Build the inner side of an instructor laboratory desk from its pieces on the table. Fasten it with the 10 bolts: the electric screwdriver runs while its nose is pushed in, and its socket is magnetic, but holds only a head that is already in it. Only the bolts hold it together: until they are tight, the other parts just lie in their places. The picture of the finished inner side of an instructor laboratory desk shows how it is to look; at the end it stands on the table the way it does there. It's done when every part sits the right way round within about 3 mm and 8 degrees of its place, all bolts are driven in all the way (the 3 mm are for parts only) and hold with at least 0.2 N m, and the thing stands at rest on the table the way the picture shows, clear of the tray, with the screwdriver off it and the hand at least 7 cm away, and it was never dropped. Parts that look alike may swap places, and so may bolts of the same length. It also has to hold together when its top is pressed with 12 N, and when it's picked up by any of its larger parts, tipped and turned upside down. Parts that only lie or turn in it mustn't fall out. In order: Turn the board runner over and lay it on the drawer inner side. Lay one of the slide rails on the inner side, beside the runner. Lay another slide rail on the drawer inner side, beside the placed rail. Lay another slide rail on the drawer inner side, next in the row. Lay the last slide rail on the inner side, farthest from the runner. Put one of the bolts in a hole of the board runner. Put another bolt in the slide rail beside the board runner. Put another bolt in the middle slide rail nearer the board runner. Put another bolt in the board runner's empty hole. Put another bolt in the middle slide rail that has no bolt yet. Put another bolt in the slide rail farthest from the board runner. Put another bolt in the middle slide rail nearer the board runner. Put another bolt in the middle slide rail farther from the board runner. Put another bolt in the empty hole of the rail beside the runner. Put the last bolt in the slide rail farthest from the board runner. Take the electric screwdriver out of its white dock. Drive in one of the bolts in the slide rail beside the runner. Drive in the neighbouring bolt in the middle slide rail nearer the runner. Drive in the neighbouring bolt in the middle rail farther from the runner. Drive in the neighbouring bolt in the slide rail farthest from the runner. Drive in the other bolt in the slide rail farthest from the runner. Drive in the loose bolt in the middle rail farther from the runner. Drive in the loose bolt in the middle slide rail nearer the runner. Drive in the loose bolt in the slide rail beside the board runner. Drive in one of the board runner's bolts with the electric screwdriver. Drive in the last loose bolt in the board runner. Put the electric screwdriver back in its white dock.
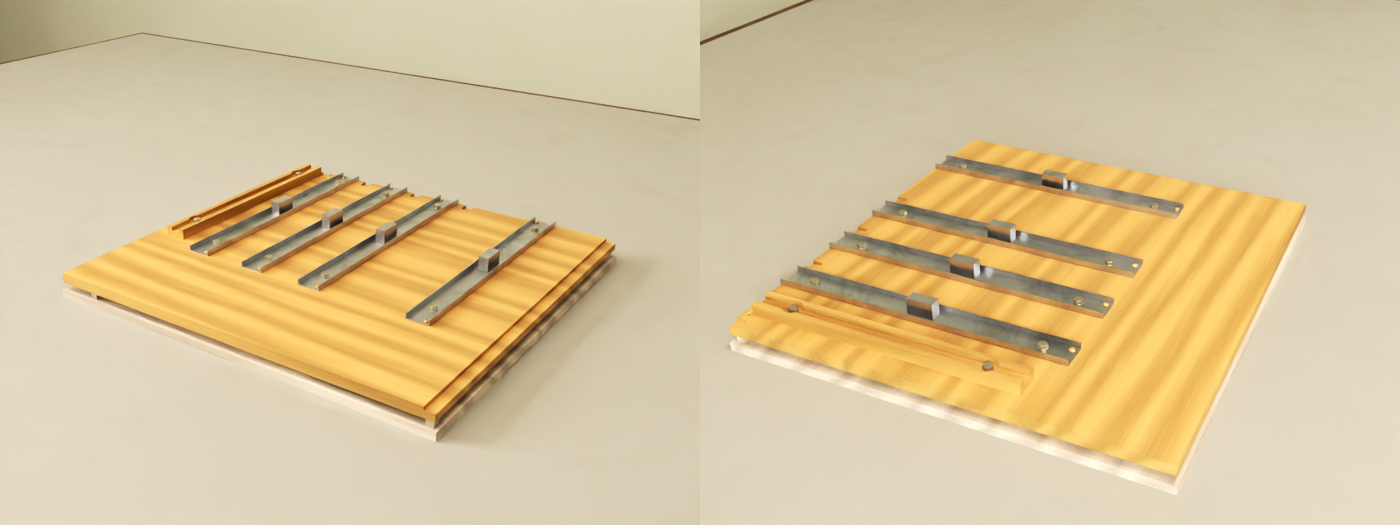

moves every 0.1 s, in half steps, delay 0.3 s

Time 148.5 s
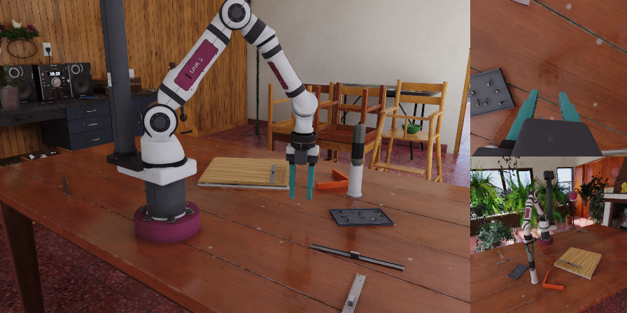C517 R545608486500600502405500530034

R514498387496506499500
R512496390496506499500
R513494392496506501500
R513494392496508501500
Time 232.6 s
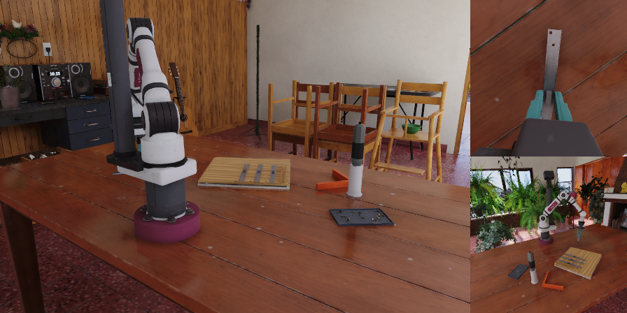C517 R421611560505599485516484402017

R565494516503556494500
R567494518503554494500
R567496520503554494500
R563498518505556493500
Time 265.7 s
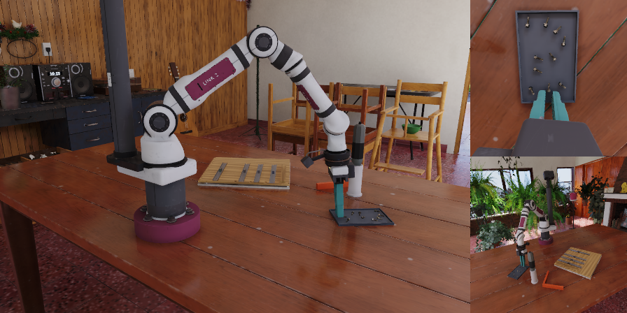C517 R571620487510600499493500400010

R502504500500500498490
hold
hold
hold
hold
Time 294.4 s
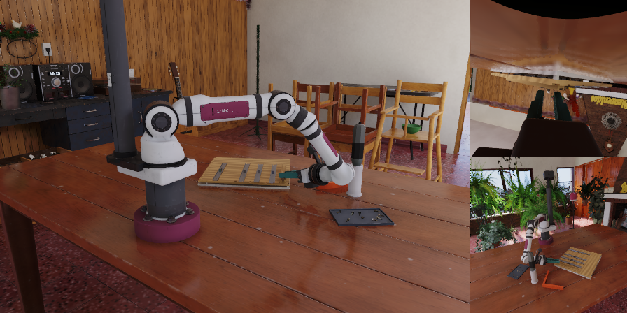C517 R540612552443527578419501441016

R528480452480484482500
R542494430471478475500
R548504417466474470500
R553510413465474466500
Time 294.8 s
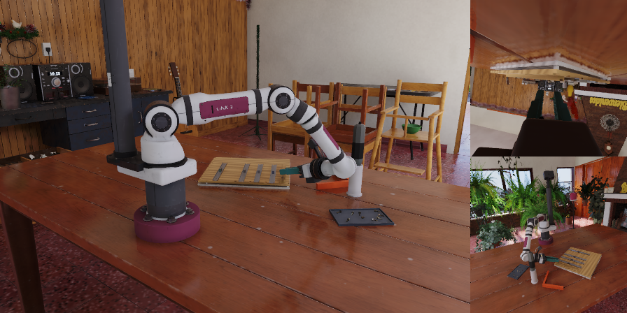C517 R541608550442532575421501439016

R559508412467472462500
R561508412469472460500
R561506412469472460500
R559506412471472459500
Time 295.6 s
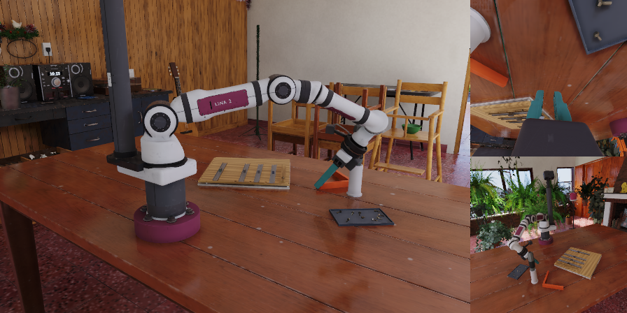C517 R564609515453584529449501414016

R562502414482472452500
R560500418486474453500
R558500430489476457500
R540508451492484469500
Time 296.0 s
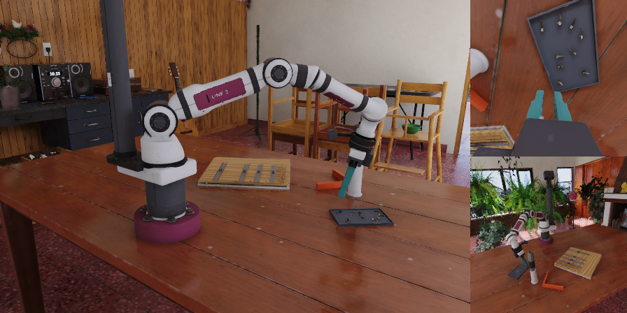C517 R576610497479597508467501406016

R521518475494490483500
R509516491
hold
hold
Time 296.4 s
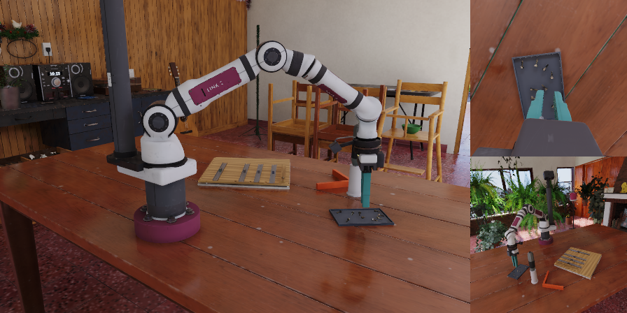C517 R587611482507600499483501402016

R500500500
hold
hold
hold
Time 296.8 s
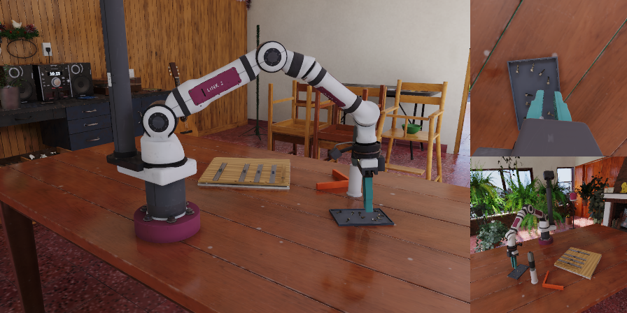C517 R588613481510599498485500401016

hold
hold
hold
hold
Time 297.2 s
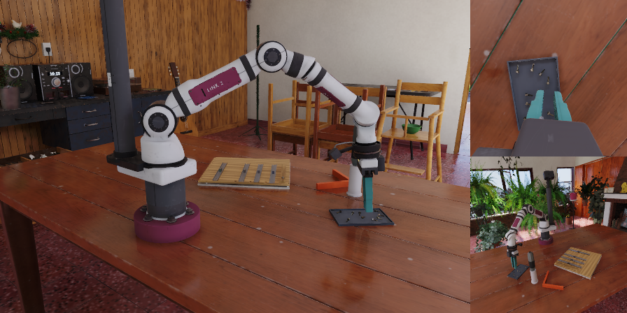C517 R588613481510599498485500401016

hold
hold
hold
hold
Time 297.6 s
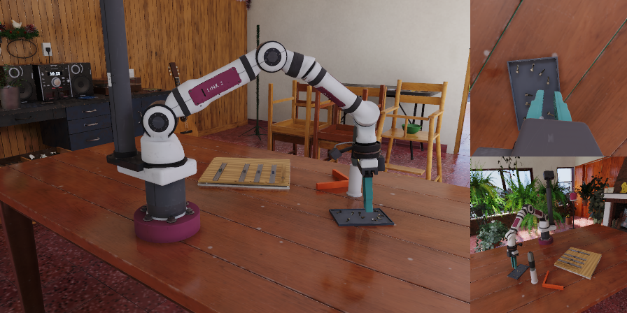C517 R588613481510599498485500401016

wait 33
R502504500500500500494
R506518499
R508532499
R506534499500500500504
R506528501
R504520501
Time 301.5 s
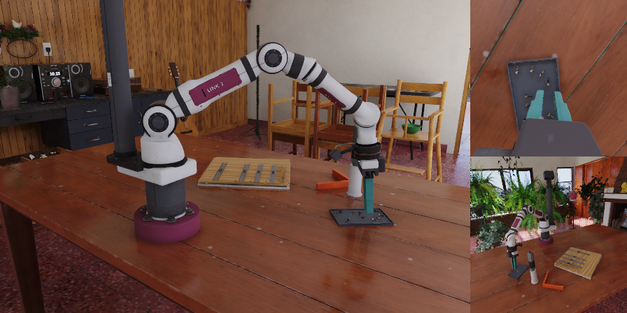C517 R589615481510599498485499401016

R502512502
hold
hold
R500502500500500500490
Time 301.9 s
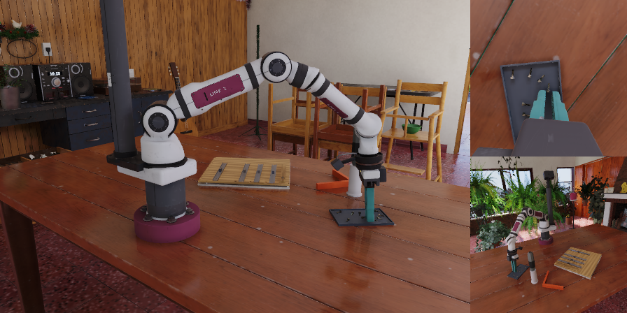C517 R590621481510600498485499401010

hold
hold
hold
hold
hold
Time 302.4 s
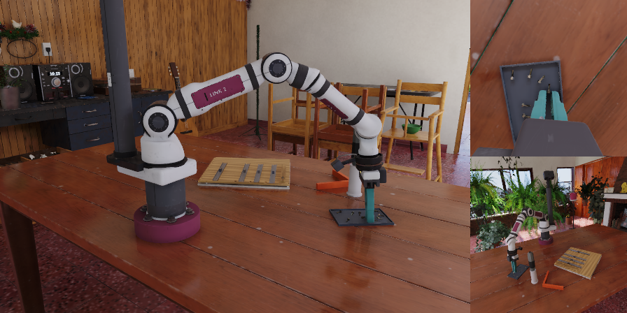C517 R590621481510599498485499401006

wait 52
R498494502
R496478502
R488466514503504508500
R470466532504510520500
R452472550506516531500
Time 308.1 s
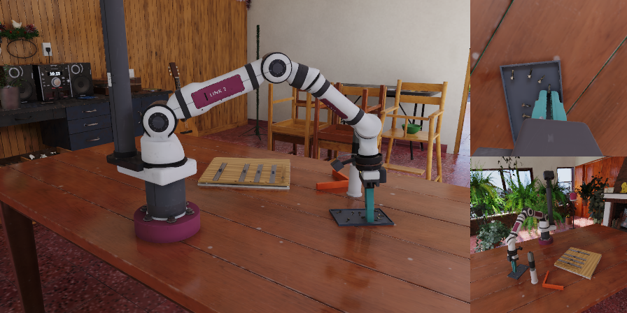C517 R590621482510599498485499401006

R434484571509520541500
R426492582514524547500
R422496584516526548500
R422494584518526548500
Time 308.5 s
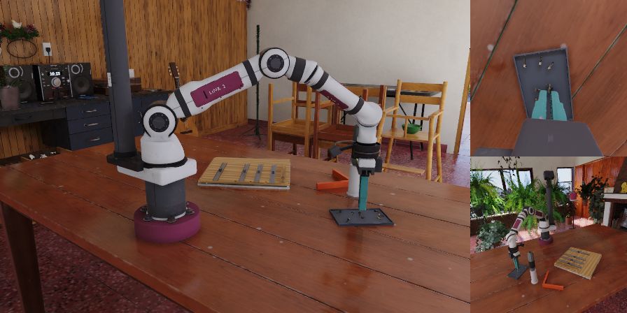C517 R584614488498600500478500402006

R424492582520524546500
R426490582524526545500
R428488586526526545500
R428488588528526543500
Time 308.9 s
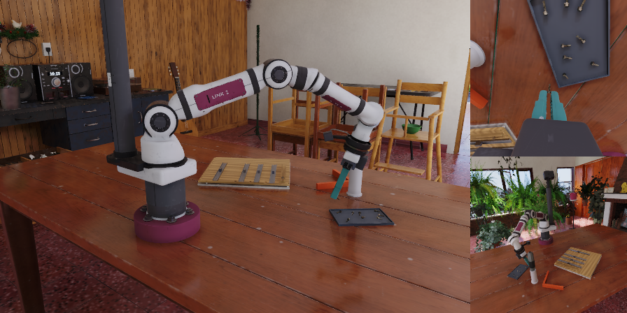C517 R569613505467594513461499408006

R426488586530526543500
R426488584529526541500
R430488585531526540500
R436488583533526536500
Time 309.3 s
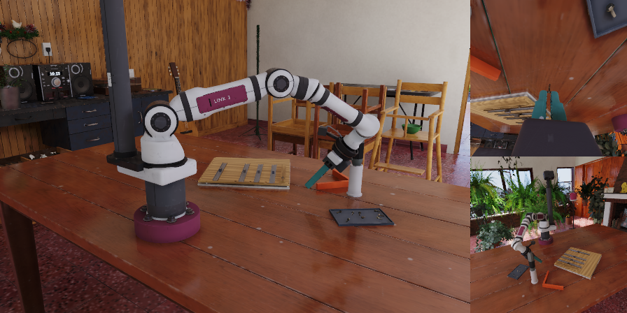C517 R553610523445575536445499417006

R440488580534526532500
R450492567530522527500
R467502544521514520500
R481512523511508511500
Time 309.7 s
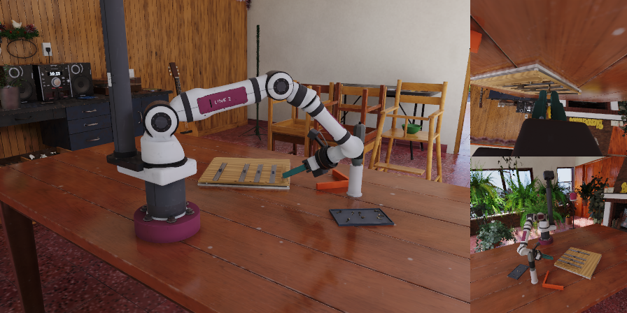C517 R538608541437548561430499428006

R491520509505504505500
R496522502502502502500
hold
hold
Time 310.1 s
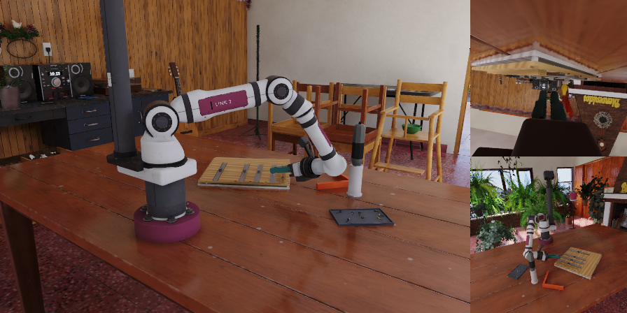C517 R531608551439528574423499436006

R500500500
hold
hold
hold
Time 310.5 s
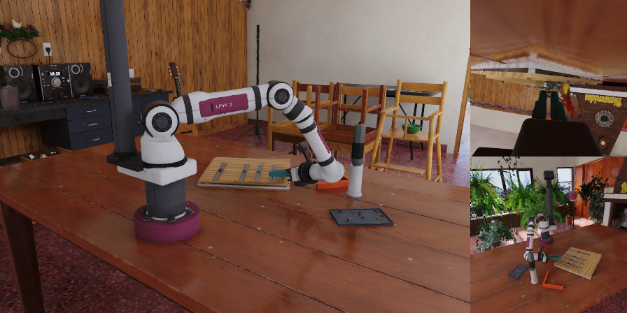C517 R530611551439527575422499437006

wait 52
R500502498
R500504498
R500506498
R500508498
hold
hold
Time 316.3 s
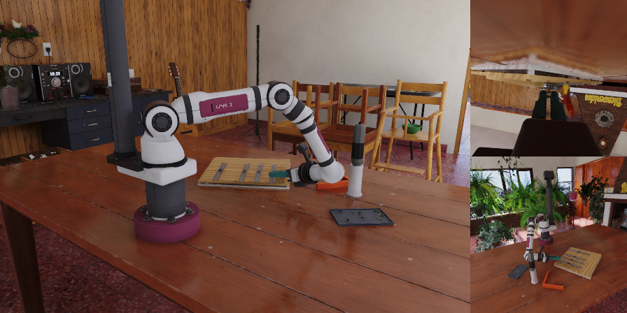C517 R530612551439527575422499437006

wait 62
R500502500
R498502500
hold
hold
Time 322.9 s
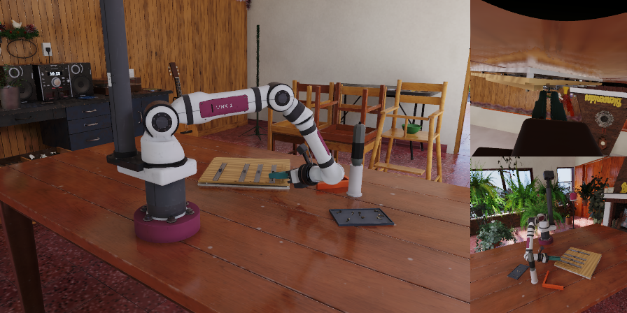C517 R530613551439527575422499437006

hold
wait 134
R500504500
R502510500
hold
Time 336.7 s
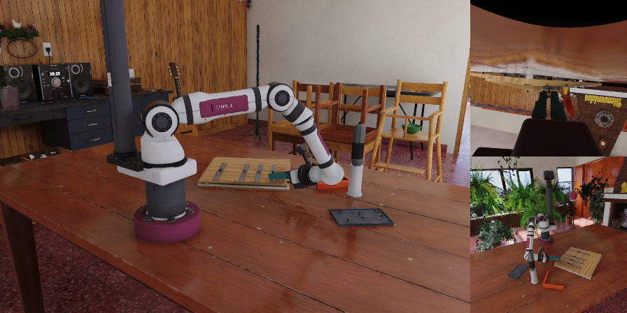C517 R530613551439527575422499437006

R500504500500500500514
R500502500500500500510
hold
hold
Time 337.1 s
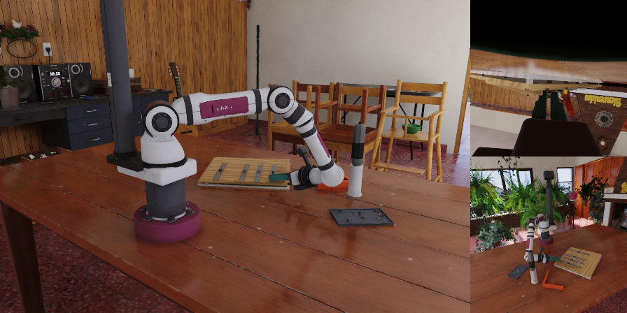C517 R530614551439527574422499437006

R500498500
R500486498
R501470496498498498500
R510466485495490491500
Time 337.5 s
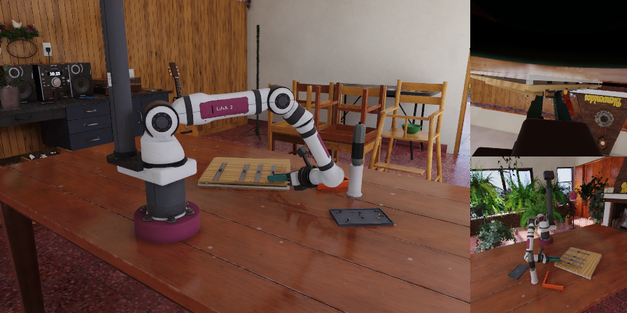C517 R530614551439527574423499437016

R520474467494478481500
R530484452492468471500
R537490443490464467500
R541494438491464463500
